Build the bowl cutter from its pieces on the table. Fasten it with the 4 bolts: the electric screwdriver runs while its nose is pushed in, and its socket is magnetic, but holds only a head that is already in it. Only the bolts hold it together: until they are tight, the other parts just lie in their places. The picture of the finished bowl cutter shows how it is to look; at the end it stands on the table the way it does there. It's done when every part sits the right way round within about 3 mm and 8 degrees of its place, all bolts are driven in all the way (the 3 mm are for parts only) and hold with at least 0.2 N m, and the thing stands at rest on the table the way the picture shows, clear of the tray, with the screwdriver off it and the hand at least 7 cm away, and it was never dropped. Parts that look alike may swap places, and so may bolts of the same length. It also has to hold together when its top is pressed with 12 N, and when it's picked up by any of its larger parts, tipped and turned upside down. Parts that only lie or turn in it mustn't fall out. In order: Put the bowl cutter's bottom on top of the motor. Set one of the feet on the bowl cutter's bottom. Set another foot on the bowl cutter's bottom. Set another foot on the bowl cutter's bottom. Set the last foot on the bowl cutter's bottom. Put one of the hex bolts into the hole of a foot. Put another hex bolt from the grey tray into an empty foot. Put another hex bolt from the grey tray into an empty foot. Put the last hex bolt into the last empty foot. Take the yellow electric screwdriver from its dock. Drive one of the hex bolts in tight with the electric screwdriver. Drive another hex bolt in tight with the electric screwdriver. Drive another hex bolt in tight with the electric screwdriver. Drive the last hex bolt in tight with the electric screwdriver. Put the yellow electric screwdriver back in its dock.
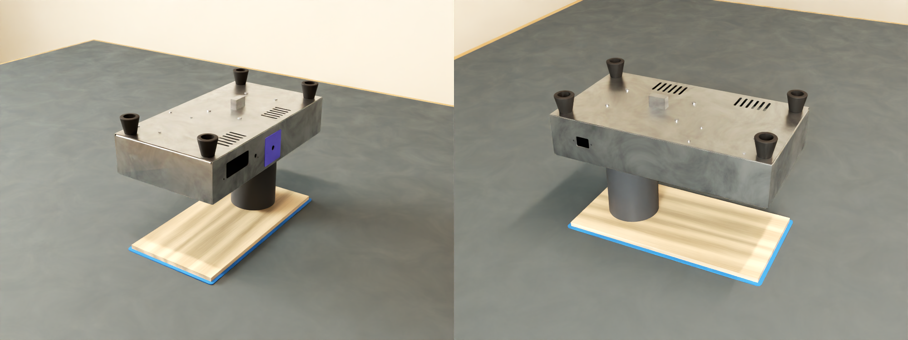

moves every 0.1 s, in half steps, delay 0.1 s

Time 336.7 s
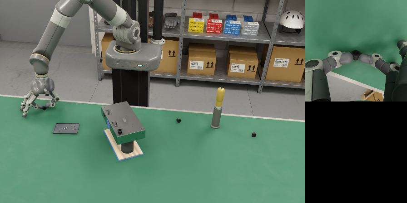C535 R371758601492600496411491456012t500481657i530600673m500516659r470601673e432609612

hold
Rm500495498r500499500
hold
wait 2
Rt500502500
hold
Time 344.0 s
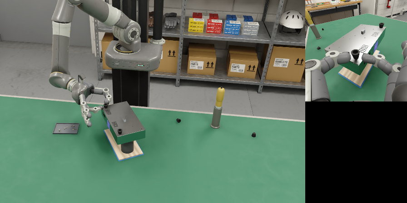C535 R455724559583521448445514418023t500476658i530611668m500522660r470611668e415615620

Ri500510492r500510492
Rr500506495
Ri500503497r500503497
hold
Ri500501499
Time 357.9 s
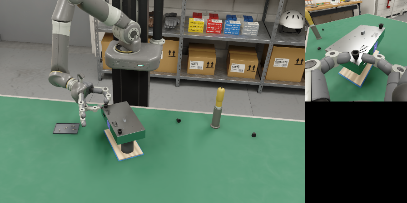C535 R454722559583521447444514418022t500476658i530624657m500521660r470624657e416614621

R524446511506500513500t500505498i500493506m500492497r500493506
R540448511510498525500t500499500i500502499m500502501r500502498
R552452512511498531500t500498501
R564464512512498534500
R571474514514498535500t500499501i500501499m500502501
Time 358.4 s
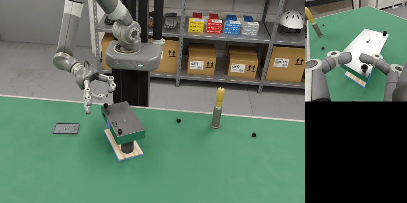C535 R462708562578537450443510419017t500478657i530624658m500518659r470622659e436595631

R582478516514496537500
R588482518515496540500
R586486517516498538500i500502498
R577492516516502534500
R570494513518504531500
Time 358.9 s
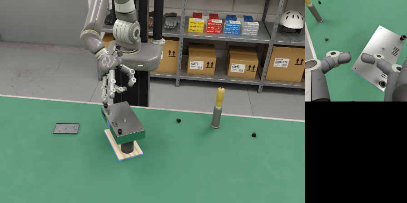C535 R483704567560568459442501418020t500477658i530623659m500521660r470624657e466582654

R568494512519506526500
R565496510518506523500
R562496511517506522500
R559498511517506522500
R561500513518508521500
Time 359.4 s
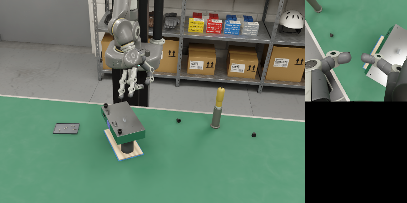C535 R501703570539587469438500421020t500477658i530623659m500521660r470624657e475580667

R560504510518508521500
R560508510518508521500
R559512511520510520500
R560516510520512520500
R561520508519514522500
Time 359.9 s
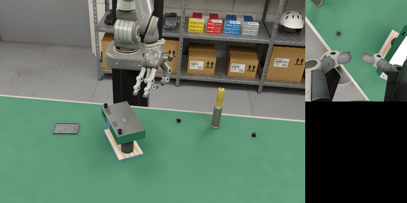C535 R517704574519597483432500426020t500477658i530623659m500521660r470624657e476581660

R562532511519518522500e493522391
R566546511522522521500
R561558508525526521500
R551572509526528519500
R540582509526528519500
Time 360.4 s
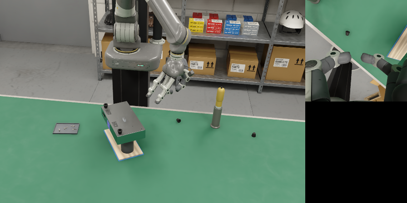C535 R535715577497600503420499440020t500477658i530623659m500521660r470624657e477589629

R532592506521524527500
R527596503514518535500
R523592505506512532500
R516582508502508523500
R507566507501504510500
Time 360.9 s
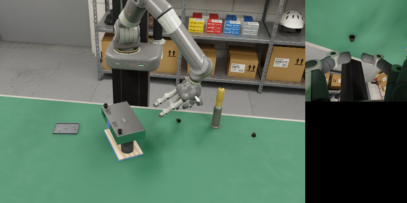C535 R544739579474594522411485458020t500477658i530623659m500521660r470624657e497610603

R501550506
R498530503
R496518502498500499500
R497508501
hold
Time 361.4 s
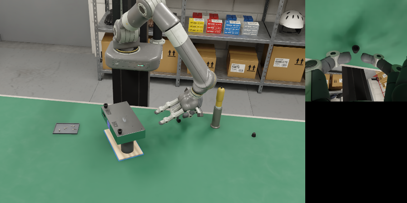C535 R544752580470592523411481460020t500477658i530623659m500521660r470624657e504618598

hold
hold
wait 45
R499502502
R498506503e494504494
R494512506500502500500
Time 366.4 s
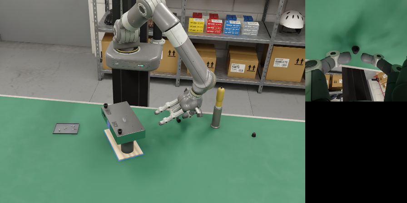C535 R544752580470593523411481460020t500477658i530623659m500521660r470624657e503618598

R491518506
R494520506
R498518503
R499514502
R497508501
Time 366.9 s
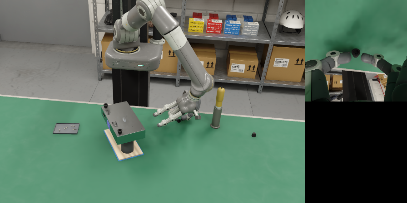C535 R543757582470593523410481460020t500477658i530623659m500521660r470624657e503620596

hold
hold
R500500500t500501500i500502498m500499500
Rt500503499i500499500m500496499r500497503
Ri500496503m500496498r500494505
Rt500503499i500494505m500496498r500493506
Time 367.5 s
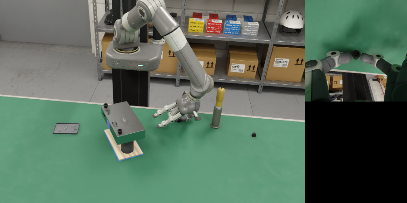C535 R542758582470593523410481460017t500479658i530620661m500519659r470623658e503621596

Rt500503499i500495504m500497499r500492506
Ri500497502r500492506
Ri500498501r500492506
Rm500497499r500492505
Rt500502499i500502499r500492505
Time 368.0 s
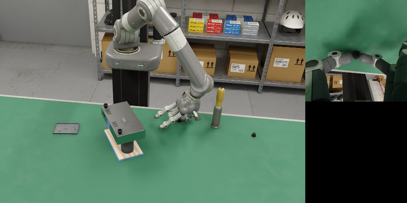C535 R542758582470593523410481460014t500480657i530608670m500517659r470612667e503621596

Rr500492505
Rm500497499r500493504
Ri500503498r500494503
hold
Rt500503499
hold
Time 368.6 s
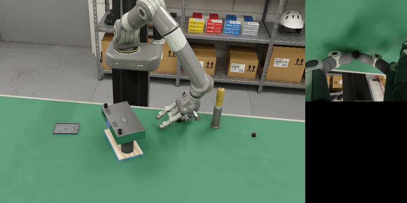C535 R542758582470593523410481460013t500481657i530610669m500517659r470600673e503621596

Rm500496499
R500500500
hold
hold
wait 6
R500498500
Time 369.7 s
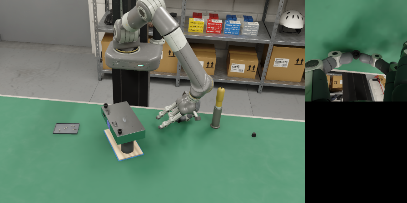C535 R542758582470593523410481460012t500481657i530611668m500517659r470600674e503621596

R498492496
R494482491r500501500
R484472480
R474464470499498497500i500501499
R469464464500486486500r500501499
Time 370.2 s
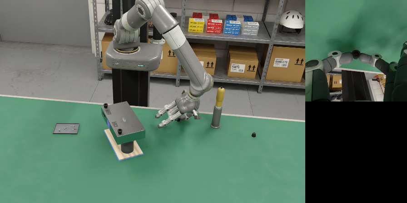C535 R541754579470593523410481460012t500481657i530611668m500516659r470601673e502619597

R467466462500474474500
R469468466498466470500
R473472468494460472500
R473474471491456477500e439470521
R472474470489454484500
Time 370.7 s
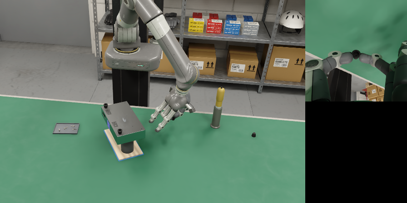C535 R533745570486598515421498438012t500481657i530608670m500516659r470602673e485609600

R473474468490452486500t500502500r500501500
R475474468490450486500
R473474468491450487500m500496498
R471474467494450487500
R471474467497450486500t500503499e437498505
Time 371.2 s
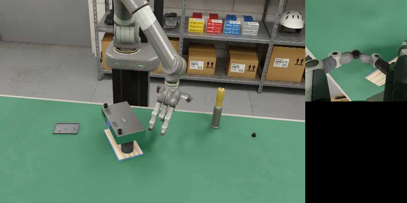C535 R525738561496600501458499409012t500481658i530608670m500516659r470603672e472603606

R472474466498452485500
R472474466497452482500
R472476466498452480500
R470476465502452478500
R470476462506454475500
